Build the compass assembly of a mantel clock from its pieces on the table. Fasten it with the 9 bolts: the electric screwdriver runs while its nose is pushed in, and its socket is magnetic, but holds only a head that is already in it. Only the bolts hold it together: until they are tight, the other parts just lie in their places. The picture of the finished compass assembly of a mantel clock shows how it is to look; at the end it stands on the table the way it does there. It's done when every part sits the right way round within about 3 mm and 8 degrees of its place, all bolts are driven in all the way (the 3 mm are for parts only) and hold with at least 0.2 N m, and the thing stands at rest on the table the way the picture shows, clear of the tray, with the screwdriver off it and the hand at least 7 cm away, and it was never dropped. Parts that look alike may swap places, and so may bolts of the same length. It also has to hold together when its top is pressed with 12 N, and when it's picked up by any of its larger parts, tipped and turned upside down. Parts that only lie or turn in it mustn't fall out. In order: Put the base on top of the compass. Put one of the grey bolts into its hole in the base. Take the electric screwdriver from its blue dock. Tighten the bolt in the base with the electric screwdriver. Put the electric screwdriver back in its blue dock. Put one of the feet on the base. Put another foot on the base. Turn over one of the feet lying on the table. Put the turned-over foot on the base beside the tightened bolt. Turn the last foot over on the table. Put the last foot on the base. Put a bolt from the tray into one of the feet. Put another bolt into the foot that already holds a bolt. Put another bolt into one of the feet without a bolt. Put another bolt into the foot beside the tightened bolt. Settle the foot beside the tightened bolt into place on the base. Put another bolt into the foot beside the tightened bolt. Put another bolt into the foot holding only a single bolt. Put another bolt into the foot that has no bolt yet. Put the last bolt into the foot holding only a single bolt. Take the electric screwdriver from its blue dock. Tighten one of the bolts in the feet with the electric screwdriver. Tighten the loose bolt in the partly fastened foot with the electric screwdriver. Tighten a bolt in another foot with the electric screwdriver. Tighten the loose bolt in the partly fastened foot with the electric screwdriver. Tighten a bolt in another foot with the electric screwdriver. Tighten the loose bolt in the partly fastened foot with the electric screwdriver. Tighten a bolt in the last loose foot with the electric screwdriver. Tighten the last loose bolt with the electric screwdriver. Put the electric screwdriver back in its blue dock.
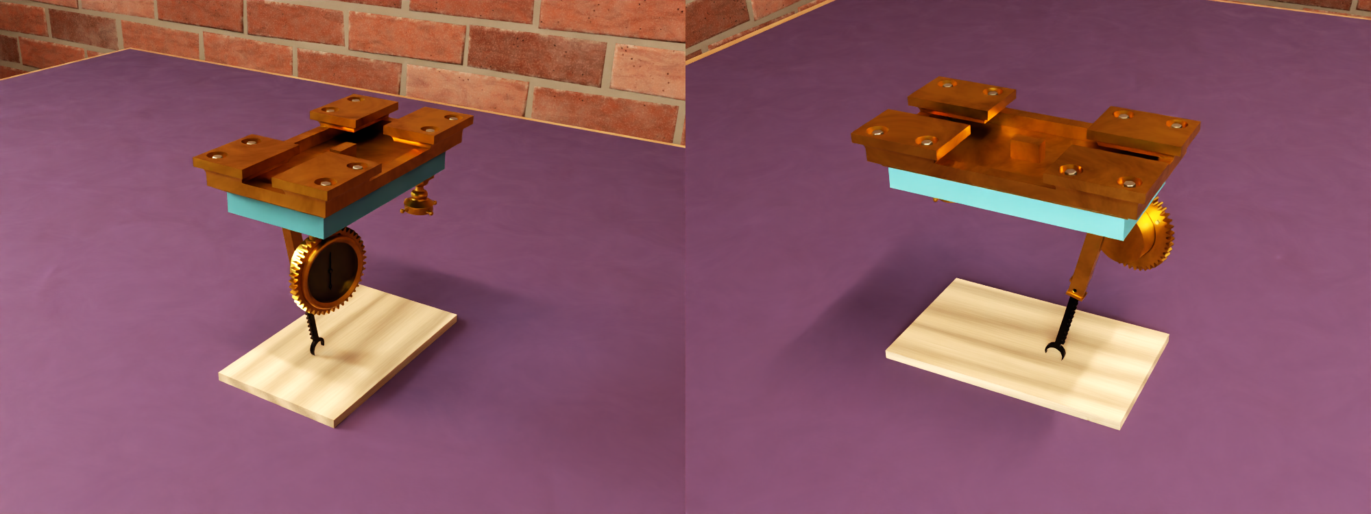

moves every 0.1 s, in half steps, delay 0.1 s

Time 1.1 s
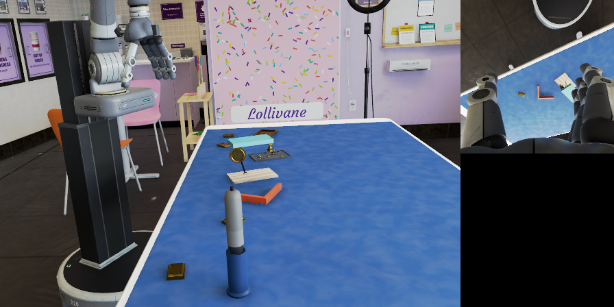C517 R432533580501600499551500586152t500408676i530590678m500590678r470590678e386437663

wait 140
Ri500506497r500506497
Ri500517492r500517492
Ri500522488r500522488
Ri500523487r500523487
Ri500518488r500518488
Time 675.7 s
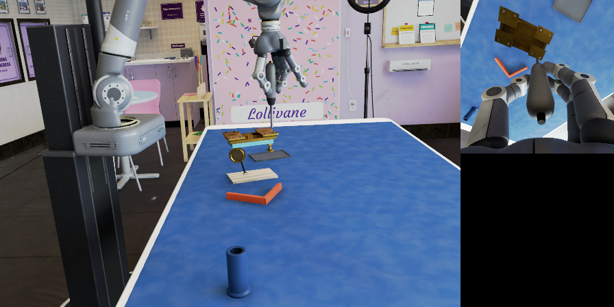C517 R532548590501600501583499556019t500480676i530518678m500522678r470608670e436454593

hold
R500498500
hold
hold
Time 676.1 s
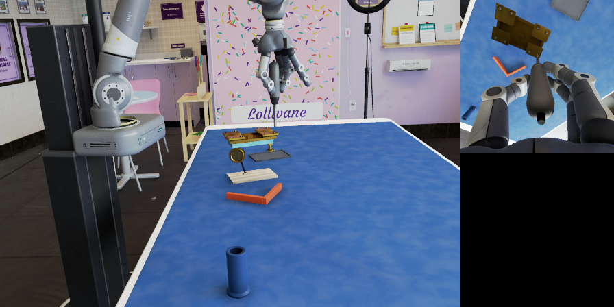C517 R533548590501600501583498556019t500480676i530518678m500522678r470608670e437454593

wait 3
Rm500478490
hold
R500500500
R499504502
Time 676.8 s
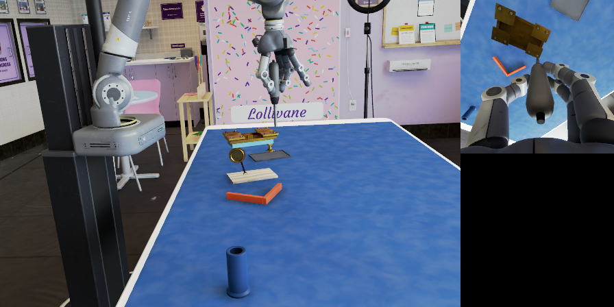C517 R533548590501600501583498556019t500480676i530518678m500522677r470608670e437454593

R496506503
R496506505
R496506505
R497506505498500499500
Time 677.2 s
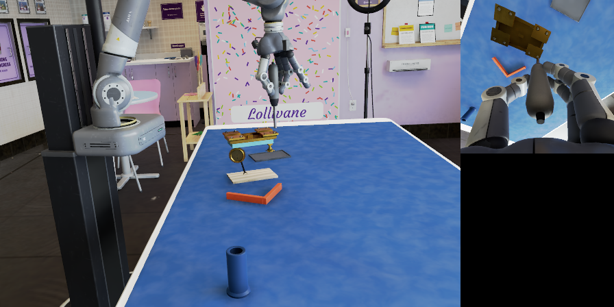C517 R532550591501600501583498556019t500480676i530518678m500522677r470608670e437454593

R498506504
R498506504
R499506502
R500508500
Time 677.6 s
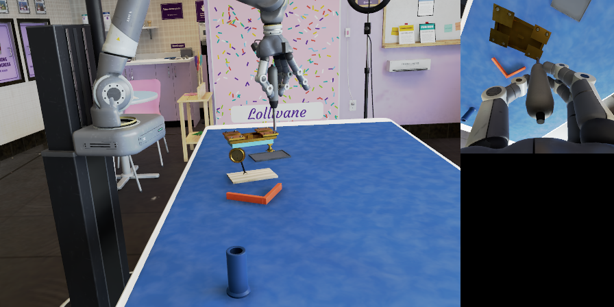C517 R532552591501600500583499556019t500480676i530518678m500522677r470608670e437454594

R500506500
R499504497
R498504499
R500504500
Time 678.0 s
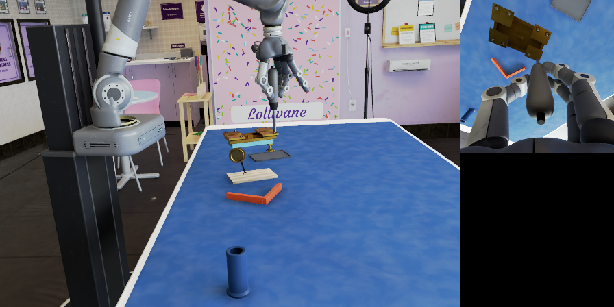C517 R532553591502600501583498556019t500480676i530518678m500522677r470608670e437454594

hold
hold
R500504500
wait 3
R500504500
hold
R500506500
hold
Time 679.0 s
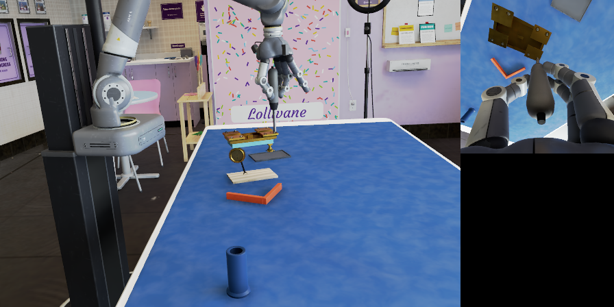C517 R532553591501600501583498556019t500480676i530518678m500522677r470608670e438454594

hold
R498506499
hold
R499506502
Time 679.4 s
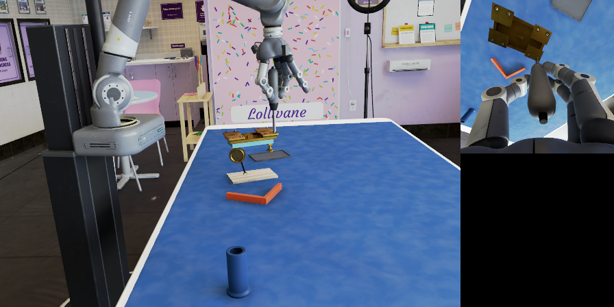C517 R532553591501600501583498556019t500480676i530518678m500522677r470608670e438454594

hold
R498504499
hold
R500504500
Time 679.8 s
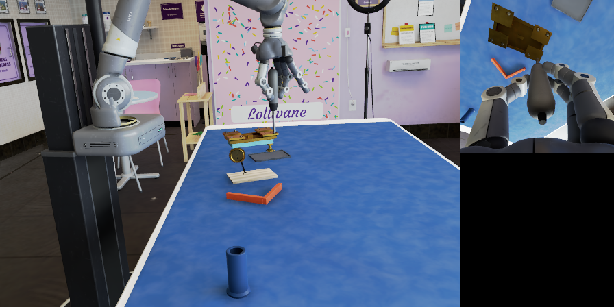C517 R532554591501600501583498556019t500480676i530518678m500522677r470608670e438454594

hold
hold
R500506500
hold
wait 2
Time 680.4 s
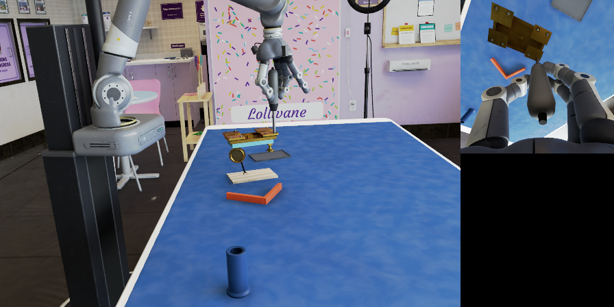C517 R532554591501600501583498556019t500480676i530518678m500522677r470608670e438454594

R498506499
hold
hold
hold
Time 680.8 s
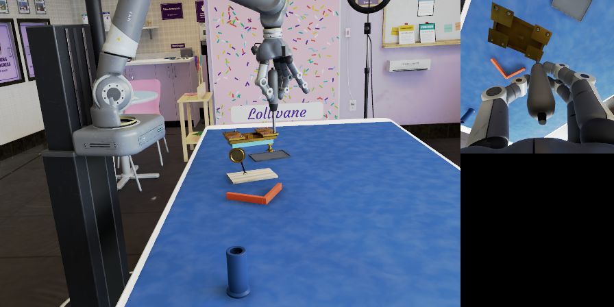C517 R532554591501600501583498556019t500480676i530518678m500522677r470608670e438454594

R500506500
hold
R500506500
hold
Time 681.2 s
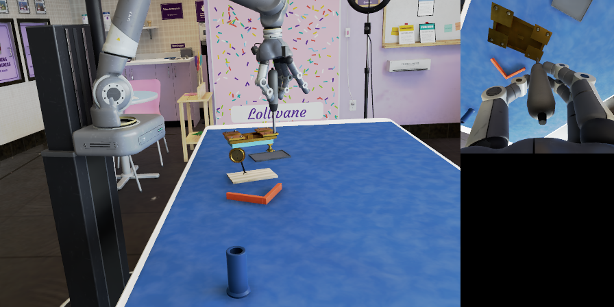C517 R532554591501600501583498556019t500480676i530518678m500522677r470608670e438454594

R500506500
hold
R501506498
hold
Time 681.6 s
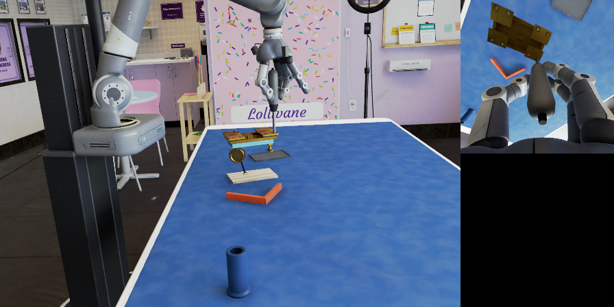C517 R532555591501600501583498556019t500480676i530518678m500522677r470608670e438454594

R500506500
hold
R498506499
R498508499
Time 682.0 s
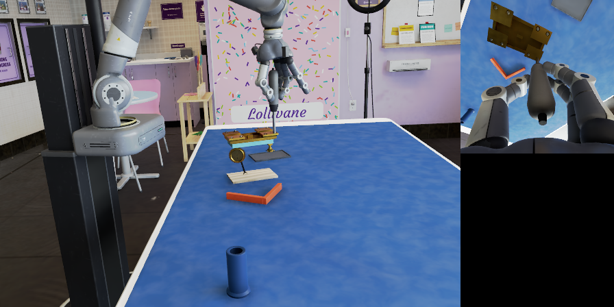C517 R532555591501600501583498556019t500480676i530518678m500522677r470608670e438454594

hold
Rm500477491
hold
hold
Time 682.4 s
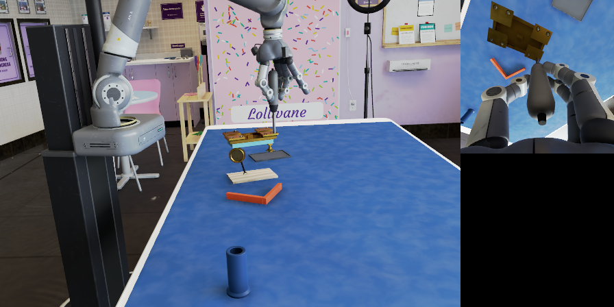C517 R532555591501600501583498556019t500480676i530518678m500522677r470608670e438454594

hold
hold
R500508500
hold
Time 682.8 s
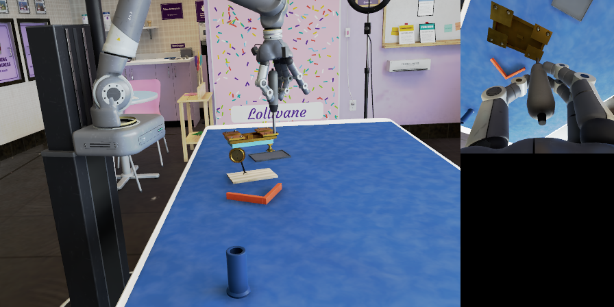C517 R532555591502600501583498556019t500480676i530518678m500522677r470608670e438454594

hold
hold
R499508502
hold
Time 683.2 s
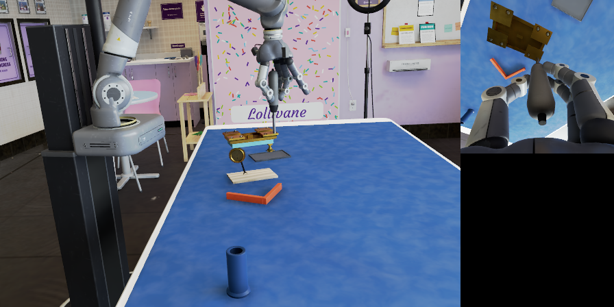C517 R532555591502600501583498556019t500480676i530518678m500522677r470608670e438454594

hold
hold
R500508500
hold
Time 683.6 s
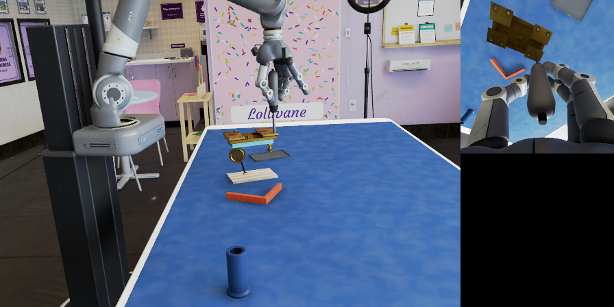C517 R532555591502600501583498556019t500480676i530518678m500522677r470608670e438455594

hold
hold
hold
hold
